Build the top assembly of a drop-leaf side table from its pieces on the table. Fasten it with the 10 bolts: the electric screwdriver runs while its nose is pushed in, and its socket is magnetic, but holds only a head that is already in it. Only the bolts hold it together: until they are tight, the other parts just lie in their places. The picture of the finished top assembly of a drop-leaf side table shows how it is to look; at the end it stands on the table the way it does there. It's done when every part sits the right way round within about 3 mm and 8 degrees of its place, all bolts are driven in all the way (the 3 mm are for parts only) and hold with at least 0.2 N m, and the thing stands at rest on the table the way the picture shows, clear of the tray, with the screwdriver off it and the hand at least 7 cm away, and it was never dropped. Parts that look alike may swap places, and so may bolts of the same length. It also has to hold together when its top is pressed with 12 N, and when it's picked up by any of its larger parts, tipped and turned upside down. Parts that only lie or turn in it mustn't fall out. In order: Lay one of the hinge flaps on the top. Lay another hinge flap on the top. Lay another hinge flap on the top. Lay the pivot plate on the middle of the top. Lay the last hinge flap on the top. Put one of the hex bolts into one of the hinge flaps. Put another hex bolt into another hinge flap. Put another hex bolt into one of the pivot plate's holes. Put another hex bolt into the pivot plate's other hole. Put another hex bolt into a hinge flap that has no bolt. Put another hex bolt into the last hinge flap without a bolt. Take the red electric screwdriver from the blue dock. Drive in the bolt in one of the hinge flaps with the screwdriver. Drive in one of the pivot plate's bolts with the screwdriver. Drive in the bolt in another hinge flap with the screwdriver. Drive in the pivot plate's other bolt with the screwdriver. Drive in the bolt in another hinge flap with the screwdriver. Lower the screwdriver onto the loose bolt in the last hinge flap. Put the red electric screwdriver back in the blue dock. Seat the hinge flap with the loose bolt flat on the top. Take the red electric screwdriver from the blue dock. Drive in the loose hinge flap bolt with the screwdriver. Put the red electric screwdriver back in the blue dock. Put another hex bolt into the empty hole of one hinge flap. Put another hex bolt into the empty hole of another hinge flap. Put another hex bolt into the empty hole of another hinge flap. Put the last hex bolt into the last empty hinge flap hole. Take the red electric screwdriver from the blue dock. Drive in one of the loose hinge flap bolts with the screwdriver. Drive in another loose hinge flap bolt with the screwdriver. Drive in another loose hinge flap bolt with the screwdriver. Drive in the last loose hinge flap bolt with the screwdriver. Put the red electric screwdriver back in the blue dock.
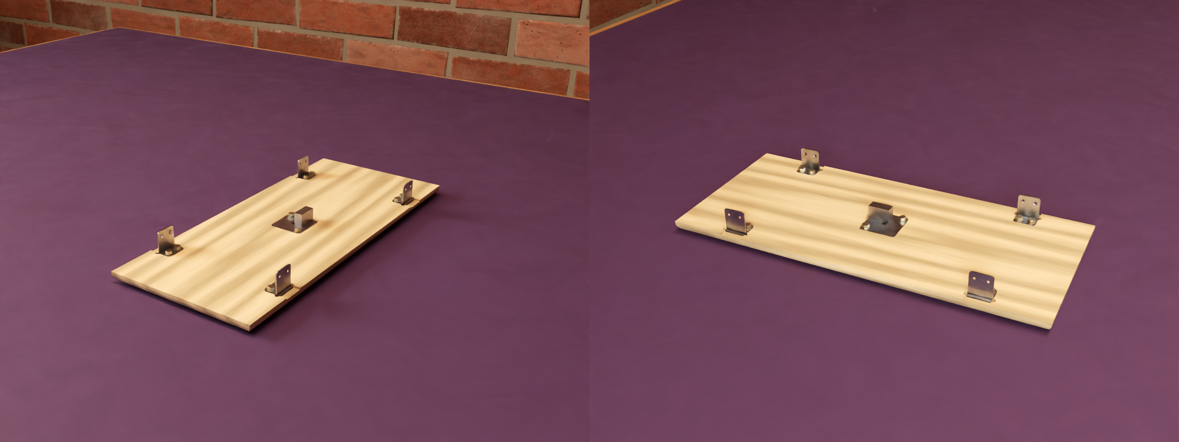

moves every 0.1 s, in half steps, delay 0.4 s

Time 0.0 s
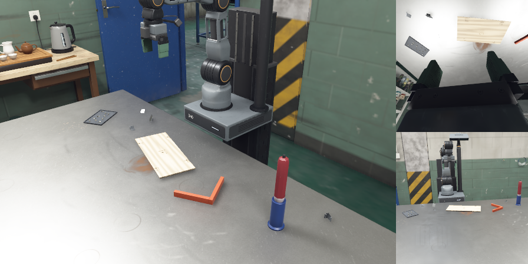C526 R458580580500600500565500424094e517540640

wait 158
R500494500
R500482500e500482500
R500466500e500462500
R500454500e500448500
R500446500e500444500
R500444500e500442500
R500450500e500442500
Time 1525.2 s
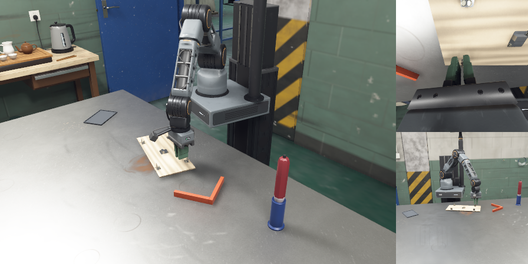C526 R483661526500600500444500583010e498548582

hold
hold
hold
hold
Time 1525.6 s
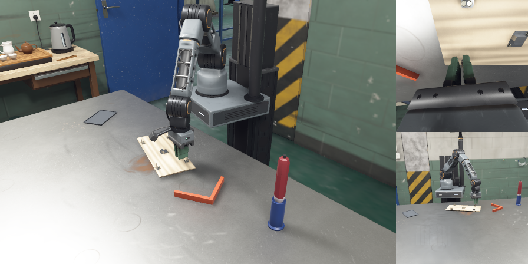C526 R483661526500600500444500583010e498548582

hold
hold
hold
hold
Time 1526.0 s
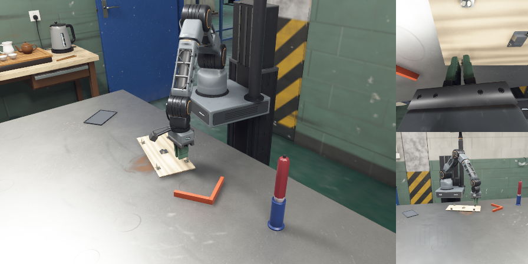C526 R483661526500600500444500583010e498548582

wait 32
R500494500
R499484502
R489468507500510500500
R476454516500524500536
R461450530500542500500
R446454544500558500500
R437458551503566499500
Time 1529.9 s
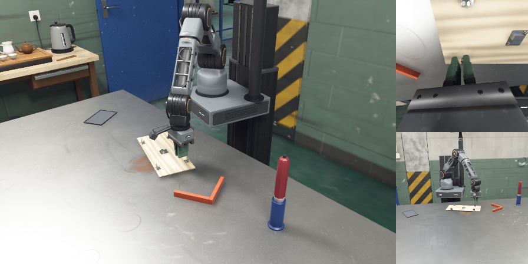C526 R482658526500600500444500583010e498547582

R437460551503566499500
R438460549500566500500
R439460547500566500500
R435462547502568501500
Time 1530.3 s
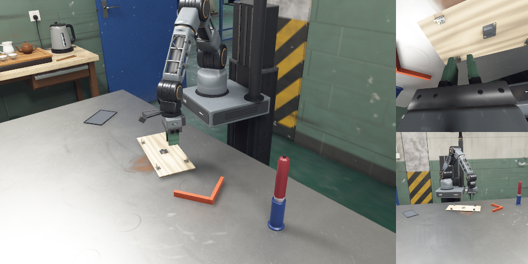C526 R471647535500600500483500599031e494539592

R432464548502568501500
R435464550500566500500
R438460549500566500500
R441460548502566501500
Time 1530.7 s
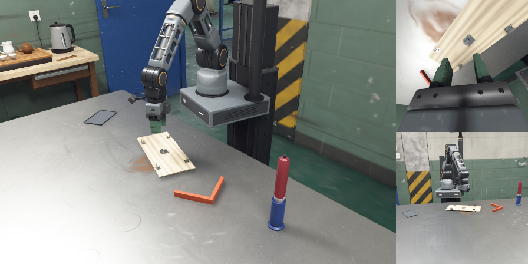C526 R457638545501600500533500595046e491534601

R439462547502566501500
R439460547500566500500
R441458548500566500500
R439458547500566500500
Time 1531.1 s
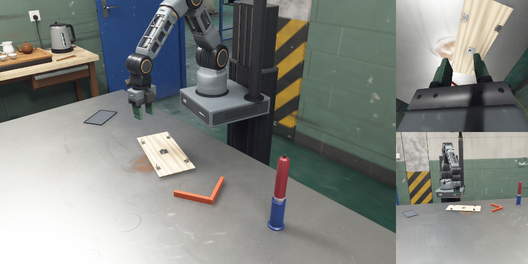C526 R443630556500600500574500567046e488531609

R435460547500566500500
R436462548501566498500
R440462546503566499500
R443462545502566501500
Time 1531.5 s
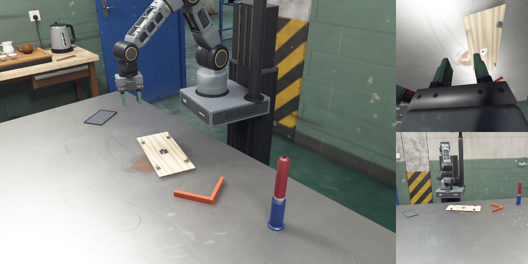C526 R430621566500600499597500523046e486530615

R441464548500566500500
R438464549500566500500
R436462548500568500500
R435460550502568501500
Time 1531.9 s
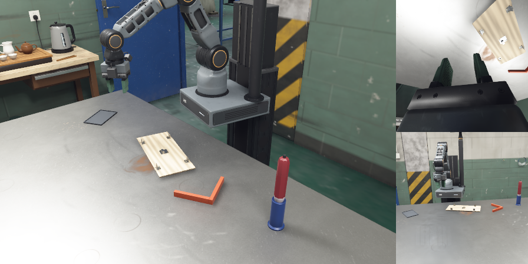C526 R417613577501600500596499473046e483530619

R434458552502566501500
R438460549500562500500
R448466544500556500500
R463476531500542500500
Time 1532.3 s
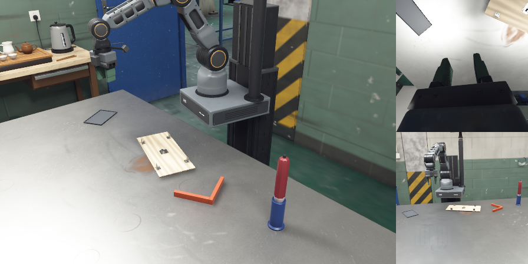C526 R403604587500600500571500430046e477532622

R476486516500526500500
R489494507500512500500
hold
R500498500
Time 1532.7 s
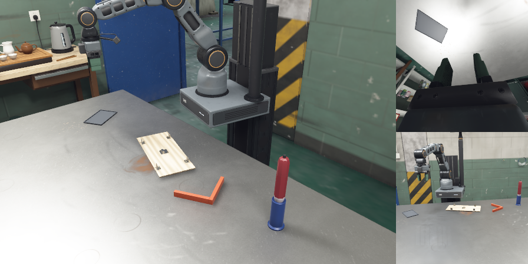C526 R392597597500600500537499407046e471535624

hold
hold
hold
hold
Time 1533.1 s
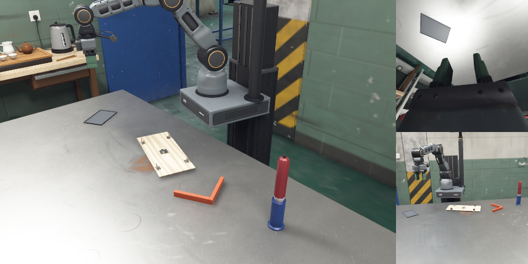C526 R391596598500600500532499405046e470535624

B499500501
R500500496 B497500507
R506500485500498500500 B494500516
R513500471500494500500 B490500527
R516500463500492500500 B485500536
R518498462500492500500 B482499544
